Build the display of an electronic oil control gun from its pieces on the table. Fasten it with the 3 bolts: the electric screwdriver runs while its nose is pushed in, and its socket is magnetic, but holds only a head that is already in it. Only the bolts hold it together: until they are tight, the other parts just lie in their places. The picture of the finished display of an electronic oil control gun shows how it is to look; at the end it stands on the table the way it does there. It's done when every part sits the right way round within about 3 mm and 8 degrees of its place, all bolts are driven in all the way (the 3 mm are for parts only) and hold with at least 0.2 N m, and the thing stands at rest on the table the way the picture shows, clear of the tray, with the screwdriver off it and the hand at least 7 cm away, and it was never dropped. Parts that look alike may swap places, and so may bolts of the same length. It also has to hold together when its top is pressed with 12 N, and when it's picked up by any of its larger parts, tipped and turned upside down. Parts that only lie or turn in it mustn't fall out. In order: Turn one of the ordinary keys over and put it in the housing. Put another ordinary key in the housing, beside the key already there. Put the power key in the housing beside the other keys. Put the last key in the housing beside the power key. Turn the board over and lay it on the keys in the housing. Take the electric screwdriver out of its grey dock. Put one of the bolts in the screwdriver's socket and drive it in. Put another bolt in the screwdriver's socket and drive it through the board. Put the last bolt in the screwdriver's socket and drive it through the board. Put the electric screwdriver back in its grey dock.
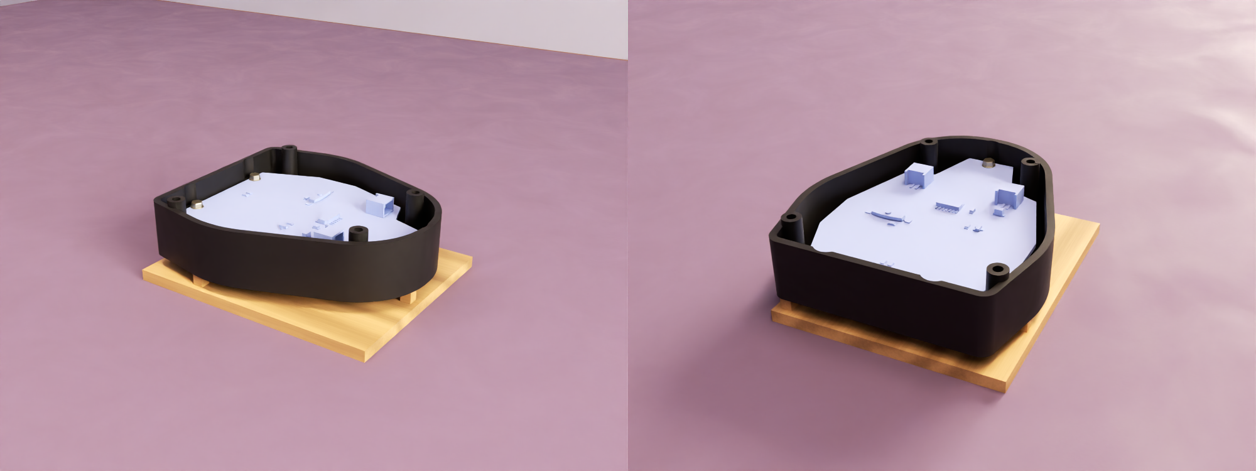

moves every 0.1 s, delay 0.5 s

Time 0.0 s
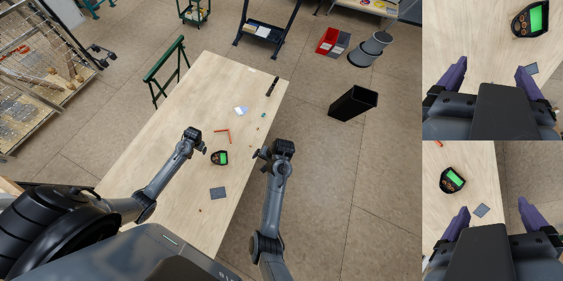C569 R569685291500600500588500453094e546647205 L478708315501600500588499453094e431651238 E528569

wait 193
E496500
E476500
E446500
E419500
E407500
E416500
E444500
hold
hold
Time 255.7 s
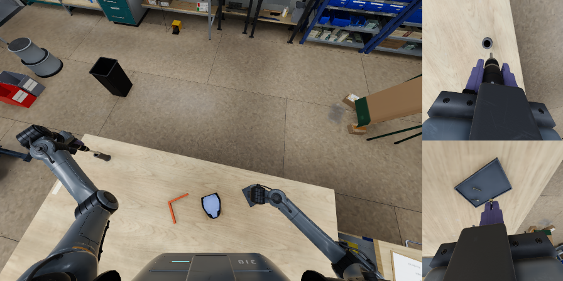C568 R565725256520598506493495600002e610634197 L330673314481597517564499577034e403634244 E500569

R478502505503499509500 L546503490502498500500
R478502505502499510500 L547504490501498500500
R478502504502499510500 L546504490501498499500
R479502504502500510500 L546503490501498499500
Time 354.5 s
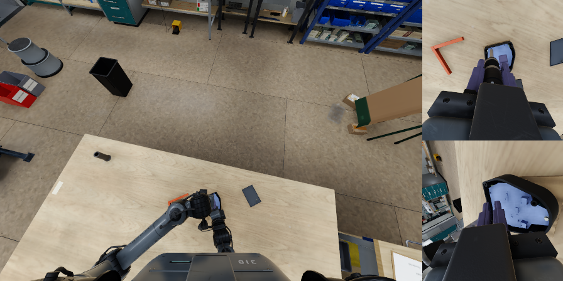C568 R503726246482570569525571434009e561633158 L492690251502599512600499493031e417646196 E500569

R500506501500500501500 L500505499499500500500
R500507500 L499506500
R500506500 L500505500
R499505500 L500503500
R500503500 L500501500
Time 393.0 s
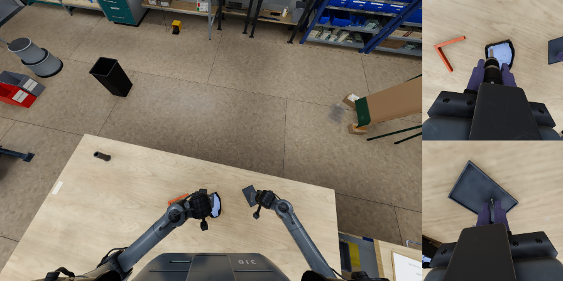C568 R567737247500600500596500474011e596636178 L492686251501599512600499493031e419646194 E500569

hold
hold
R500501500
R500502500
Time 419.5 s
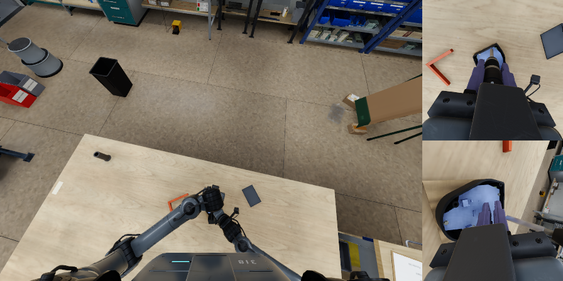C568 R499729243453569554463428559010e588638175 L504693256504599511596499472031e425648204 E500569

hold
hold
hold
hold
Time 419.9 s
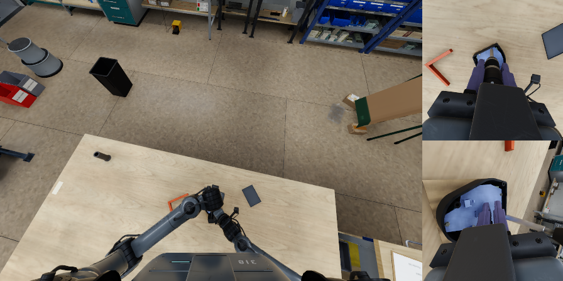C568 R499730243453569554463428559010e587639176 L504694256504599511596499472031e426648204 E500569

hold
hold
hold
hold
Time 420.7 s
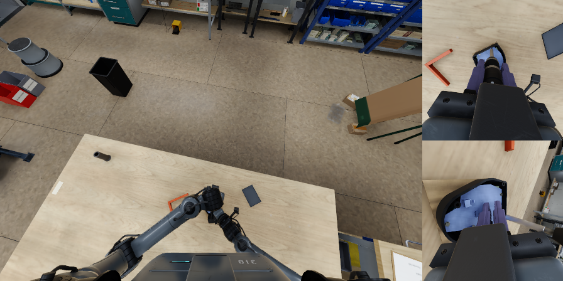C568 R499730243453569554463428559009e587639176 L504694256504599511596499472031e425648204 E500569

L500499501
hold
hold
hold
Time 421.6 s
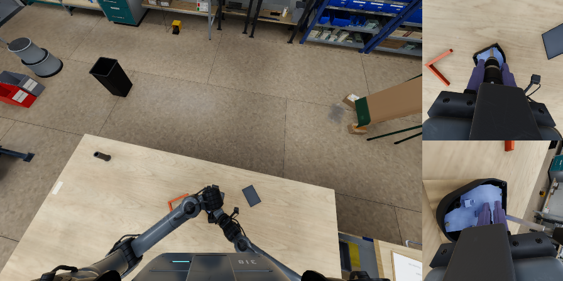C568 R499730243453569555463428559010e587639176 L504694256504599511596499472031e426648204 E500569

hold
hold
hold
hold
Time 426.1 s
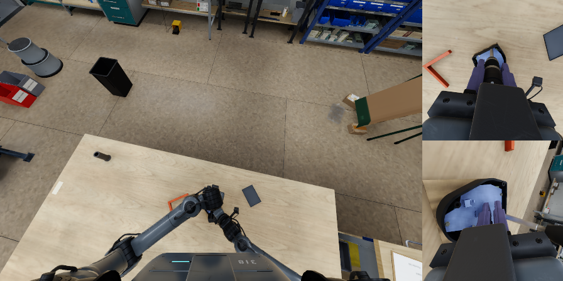C568 R499730243453569554463428559010e587639176 L504697256504599510596499472031e425648204 E500569

hold
hold
hold
hold
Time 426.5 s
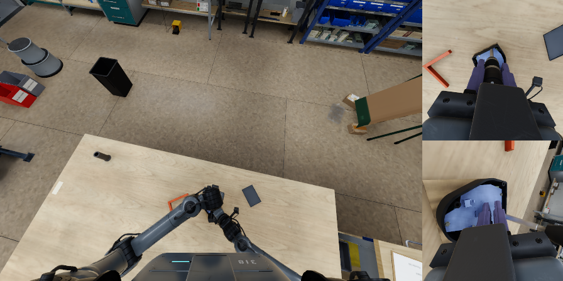C568 R499730243453569554463428559010e587639176 L504697256504599510596499472031e425648204 E500569

hold
hold
hold
hold
hold
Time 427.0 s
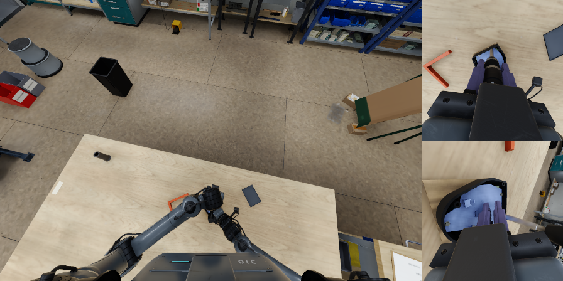C568 R499730243453569554463428559010e587639176 L504697256504599511596499472031e425648204 E500569

hold
hold
hold
hold
hold
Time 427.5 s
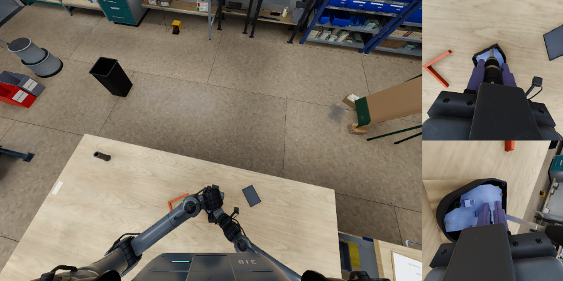C568 R499730243453569554463428559010e587639176 L504697256504599510596499472031e425648204 E500569

hold
L500500500
R500501500 L500501500
R500502500 L500502500
R500503500 L500504500
L500505500
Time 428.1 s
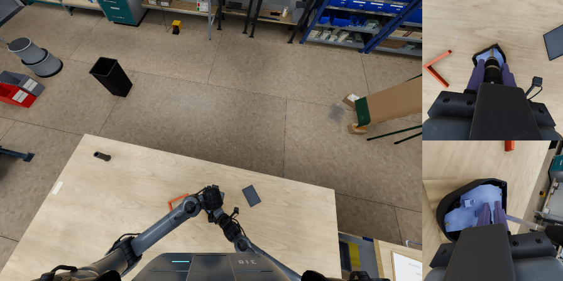C568 R499730243453569554463428559010e587639176 L504697256504599511596499472031e425648204 E500569

L500505500
hold
hold
hold
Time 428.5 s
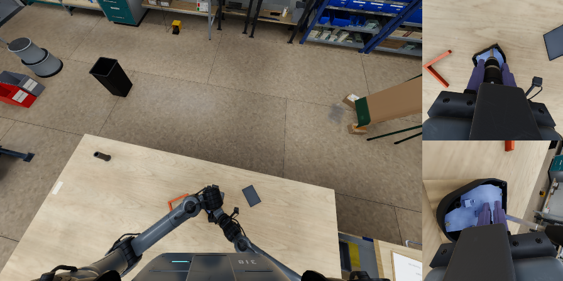C568 R499730243453569554463428559009e587639176 L504697256504599511596499472031e425648205 E500569

hold
hold
L499504500
hold
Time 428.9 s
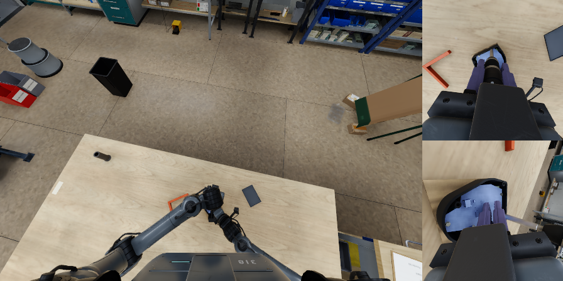C568 R499730243453569555463428559009e587639176 L504698256504599510596499472031e425648205 E500569

L500504499501500500500
hold
hold
hold
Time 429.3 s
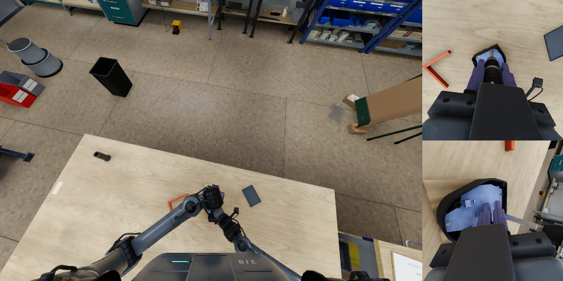C568 R499730243453569555463428559009e587639176 L504698256504599510596499473031e425648205 E500569

hold
hold
hold
L499504500
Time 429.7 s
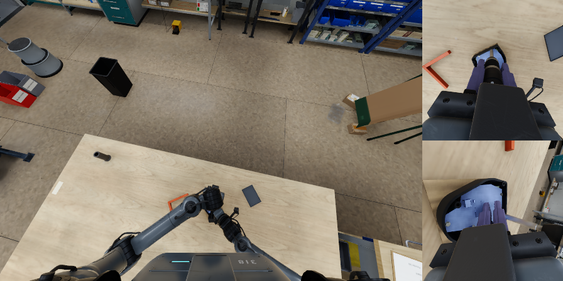C568 R499730243453569555463428559009e587639176 L504698256504599511596499473031e425648205 E500569

hold
hold
hold
L500504500
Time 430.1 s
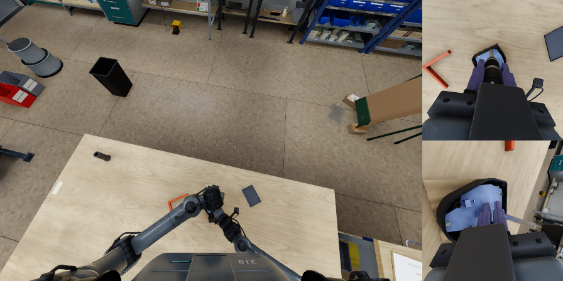C568 R499730243453569555463428559009e587639176 L504698256504599511596500472031e424648205 E500569

hold
hold
L499504500
hold
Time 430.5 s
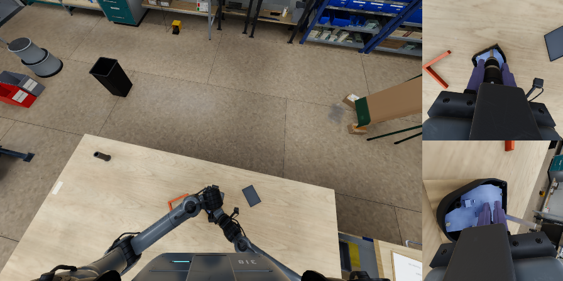C568 R499730243453569555463428559009e587639176 L504698256504599511596499473031e424648205 E500569

hold
hold
hold
L500504500
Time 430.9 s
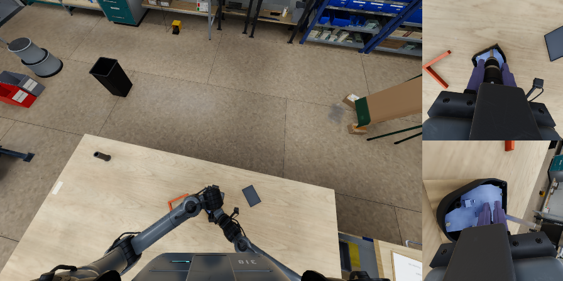C568 R499730243453569555463428559009e587639176 L504698256504599511596499473031e424648205 E500569

hold
hold
L499504500
hold
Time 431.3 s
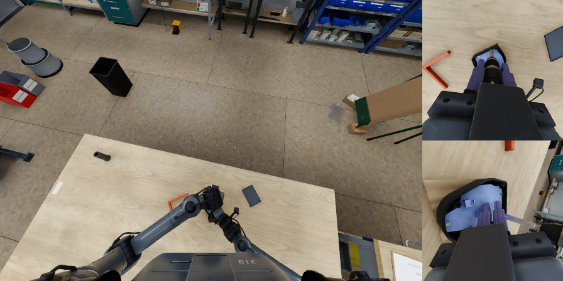C568 R499730243453569555463428559009e587639176 L504698256504599511596499473031e424648205 E500569

hold
hold
L500504500
hold
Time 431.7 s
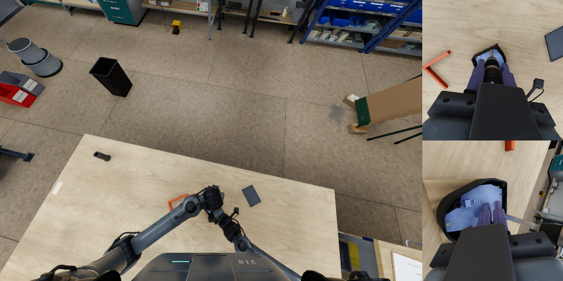C568 R499730243453569555463428559009e587639176 L504699256504599511596499473031e424648206 E500569

hold
hold
hold
L500504500
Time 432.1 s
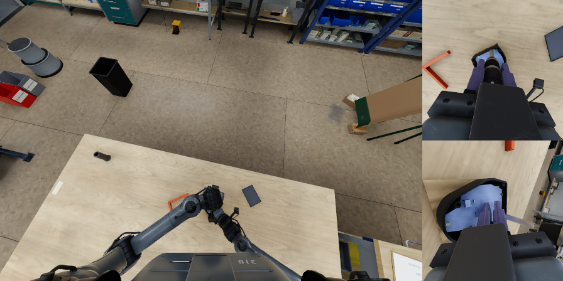C568 R499730243453569555463428559009e587639176 L504699256504599511596499473031e424648206 E500569

hold
hold
hold
hold
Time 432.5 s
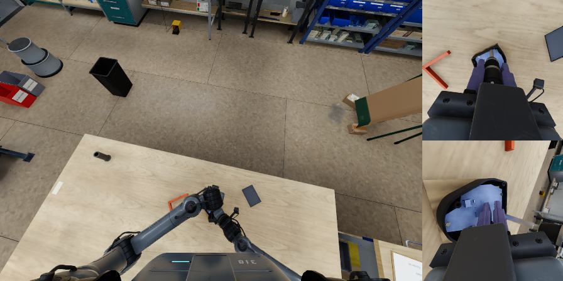C568 R499730243453569555463428559009e587639176 L504699256504599511596499472031e424648206 E500569

hold
hold
hold
hold
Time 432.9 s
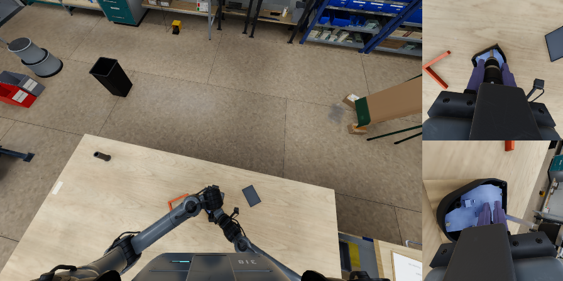C568 R499730243453569555463428559009e587639176 L504699256504599511596500473031e424648206 E500569

hold
hold
hold
hold
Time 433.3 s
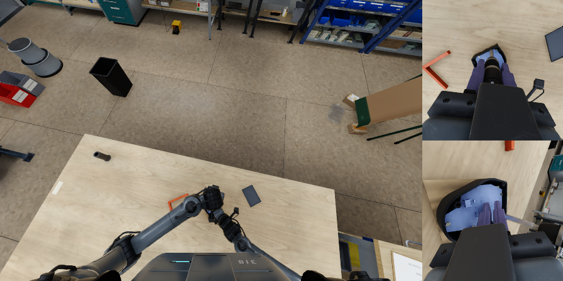C568 R499730243453569555463428559009e587639176 L504699256504599511596500473031e424648206 E500569

hold
hold
hold
hold
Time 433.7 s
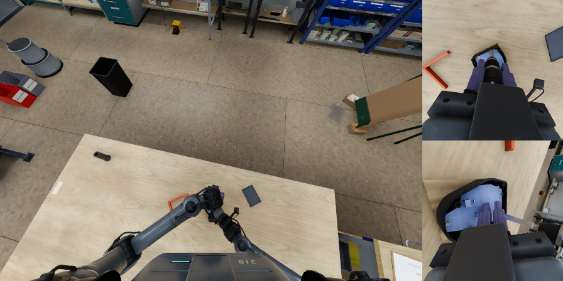C568 R499730243453569555463428559009e587639176 L504699256503599511596500473031e424648206 E500569

hold
hold
hold
hold
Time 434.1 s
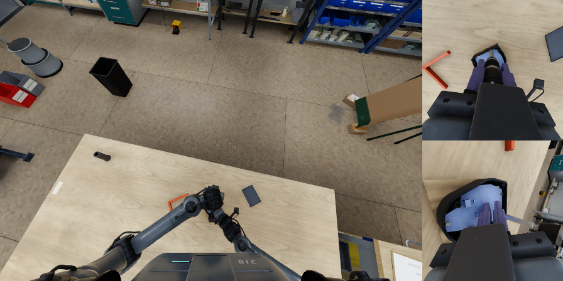C568 R499730243453569555463428559009e587639176 L504699256503599511596500472031e424648206 E500569

hold
hold
hold
hold
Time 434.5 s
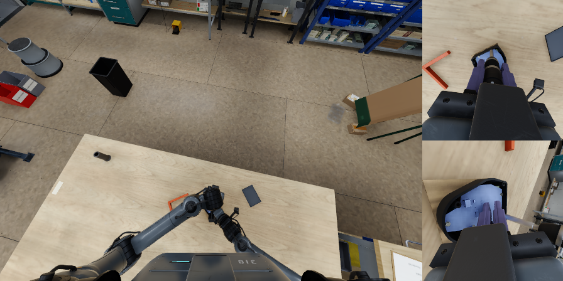C568 R499730243453569555463428559009e587639176 L504699256504599511596500473031e424648206 E500569

hold
hold
hold
hold
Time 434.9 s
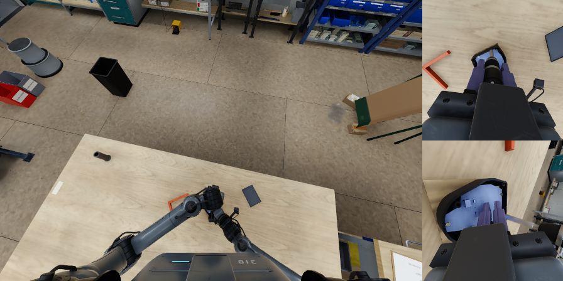C568 R499730243453569555463428559009e587639176 L504699256503599511596500472031e424648206 E500569

L499502500
L499500500
L499498500
L500496500
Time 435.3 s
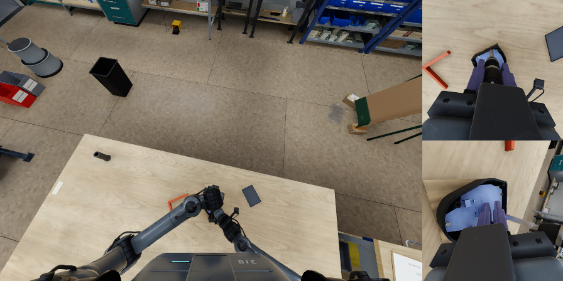C568 R499730243453569555463428559009e587639176 L504699256504599511596500472031e424648206 E500569

L500495500
L500493501
L500494500
L500497500
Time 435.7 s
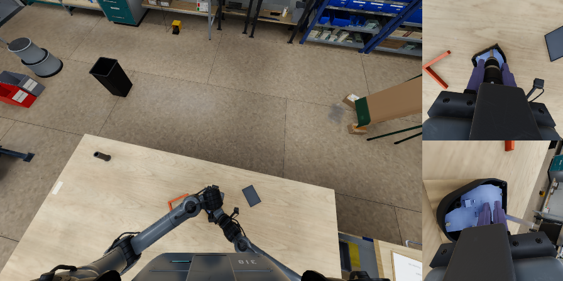C568 R499730243453569555463428559009e587639176 L504699256504599511596499473031e424648205 E500569

L500498500
hold
hold
hold
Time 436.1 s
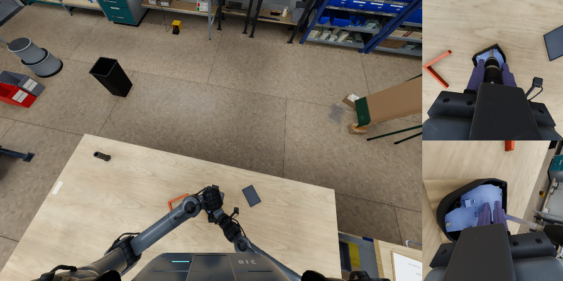C568 R499730243453569555463428559009e587639176 L504697256504599511596499472031e424648205 E500569

hold
hold
hold
hold
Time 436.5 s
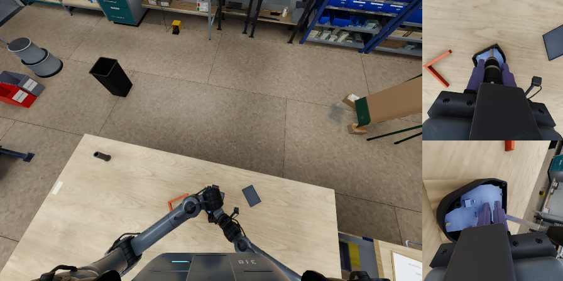C568 R499730243453569555463428559009e587639176 L504696256504599511596499472031e425648205 E500569

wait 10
R500501500 L500497500
R500497500 L499495500
R500488500 L500490500
R500480500 L501485500
R500477500 L501483500
R500476500 L500483500
R500481500 L500486500
R500489501 L500491500
R499495500
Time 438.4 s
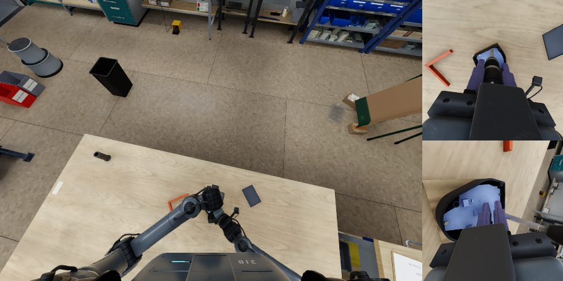C568 R499728243453569554463428559010e589638175 L504694256504599511596499472031e425648204 E500569

hold
R500500500 L500499500
hold
hold
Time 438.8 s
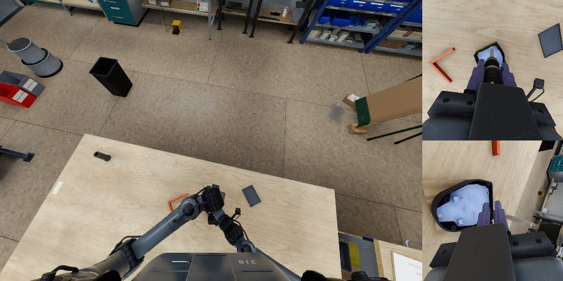C568 R499718243453569554463428559010e592635173 L504687256504599511596499473031e427649203 E500569

hold
hold
hold
hold
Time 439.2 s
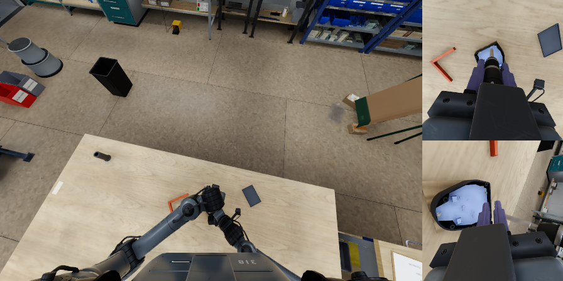C568 R499717243453569554463428559010e592635172 L504686256504599511596499472031e428649202 E500569

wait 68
R501500500
R504500499499499501500 L499499498
R508500497497498503500 L498499495
R516500495494496507500 L497499489
R522500494491493510500 L496498483500501500500
R525501494488490511500 L496498478500502500500
R522501493485488511500 L497499475
R514501494482488509500 L499499473500502500500
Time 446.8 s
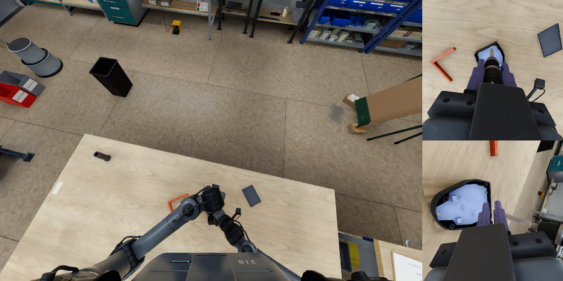C568 R500717243452569554463428560010e594635173 L503686256504599511596499472031e427649202 E500569

R506502497480488507500 L503498472
R493502500478488504500 L507498472499502500500
R484502502478488500500 L510498473
R478503504480490498500 L511500476500501500500
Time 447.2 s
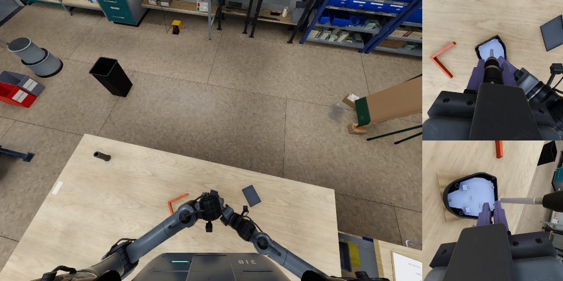C568 R508717240438568540466432565010e608630180 L502686248504599511596499471031e422648201 E500569

R476505505483492497500 L510504480500501500500
R480508504487494496500 L508508486
R487510503492496497500 L506510492
R494511502 L503511496500501500500
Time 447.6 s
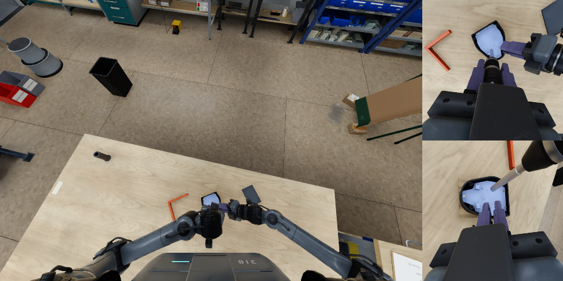C568 R511718238427568508461449577010e614631195 L503685236504599511595499468031e417647203 E500569

R498511501 L502510498
R499509500499500500500 L500508499
R499505500 L500505501
L500502501
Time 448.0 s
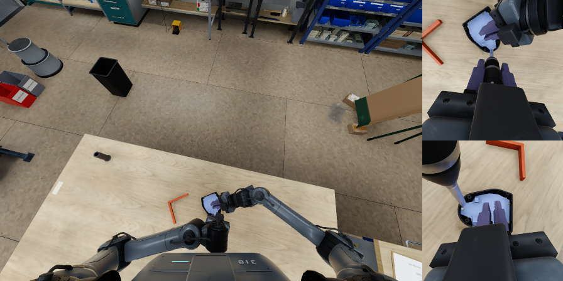C568 R502720240430569482450471581010e603639211 L507687227504599511594500467031e418647207 E500569

hold
hold
hold
hold
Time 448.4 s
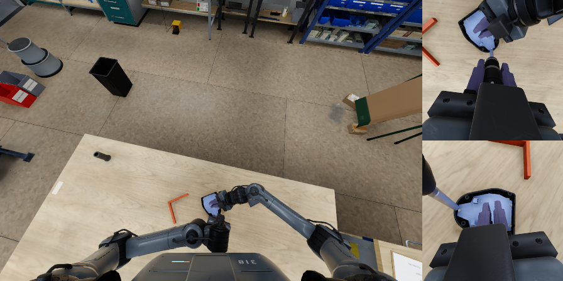C568 R500725240431569478448474582010e599641214 L508692226504599511594500466031e418647209 E500569

hold
hold
hold
hold
hold
